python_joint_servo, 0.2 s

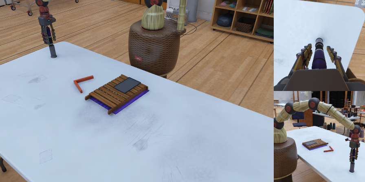R joints 52 47 22 55 0 55 30, 491 -600 138, 0 -1 -100, -99 -14 0, 60. Torso joints 255. Base. Camera 1416 891 828, -65 -49 -58, -60 80 0
arm.servo_j([0.914, 0.815, 0.392, 0.968, -0.004, 0.960, 0.526])
arm.gripper.move(0.060)
torso.move(0.255)
base.move(0.000, 0.000, 0.000)

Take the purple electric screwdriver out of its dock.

arm.servo_j([0.915, 0.813, 0.393, 0.970, -0.004, 0.960, 0.525])
arm.gripper.move(0.020)
